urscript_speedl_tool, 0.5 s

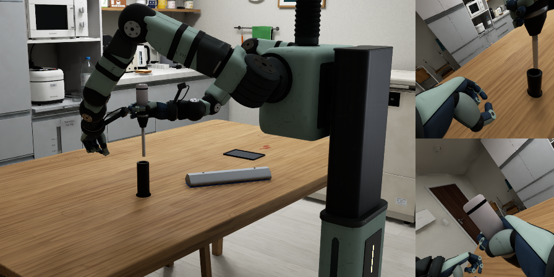R -228 282 1593, -65 1 -76, -76 -1 65, 0, tips 13 43 99, 17 45 104, 4 34 99, -10 37 99. L -302 402 1503, 29 93 24, 64 0 -77, 3, tips 15 -28 90, 16 -51 91, 5 -37 62, -8 -34 55. Base. Camera 1326, 0 23 97, 100 -1 0

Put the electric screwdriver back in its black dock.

speedl(in_tool([-0.022, 0.002, 0.001, 0.00, 0.00, -0.01]), a=5) # right
rq_move(255) # right
set_thumb([0.000, 0.000, 0.000]) # right
set_index([0.000, 0.000, 0.000]) # right
set_middle([0.000, 0.000, 0.000]) # right
set_ring([0.000, 0.000, 0.000]) # right
speedl(in_tool([0.000, 0.000, 0.000, 0.00, 0.00, 0.00]), a=5) # left
rq_move(247) # left
set_thumb([0.000, 0.000, 0.000]) # left
set_index([0.000, 0.000, 0.000]) # left
set_middle([0.000, 0.000, 0.000]) # left
set_ring([0.000, 0.000, 0.000]) # left
set_base([0.000, 0.000, 0.000])
